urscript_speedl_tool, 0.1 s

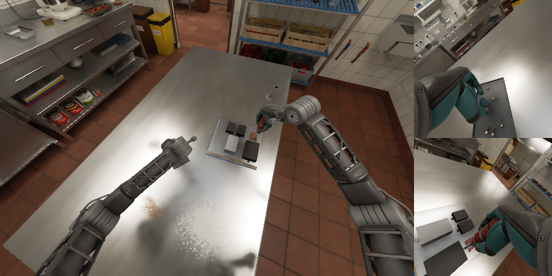R 258 523 390, -1 100 -5, -20 5 98, 27, tips 15 25 124, 24 66 125, 6 67 125, -10 43 56. L -181 683 334, -1 100 1, 79 2 -62, 2, tips 17 -35 106, 18 -59 108, 6 -43 74, -10 -40 66. Base. Head 0 58. Camera 1476, 0 85 52, 100 0 0

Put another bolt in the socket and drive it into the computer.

speedl(in_tool([-0.004, 0.021, 0.055, 0.00, 0.00, 0.00]), a=5) # right
rq_move(223) # right
set_thumb([0.000, 0.000, 0.000]) # right
set_index([0.000, 0.000, 0.000]) # right
set_middle([0.000, 0.000, 0.000]) # right
set_ring([0.000, 0.000, 0.000]) # right
speedl(in_tool([0.000, 0.000, 0.000, 0.00, 0.00, 0.00]), a=5) # left
rq_move(251) # left
set_thumb([0.000, 0.000, 0.000]) # left
set_index([0.000, 0.000, 0.000]) # left
set_middle([0.000, 0.000, 0.000]) # left
set_ring([0.000, 0.000, 0.000]) # left
set_base([0.000, 0.000, 0.00])
set_head([0.00, 0.00])
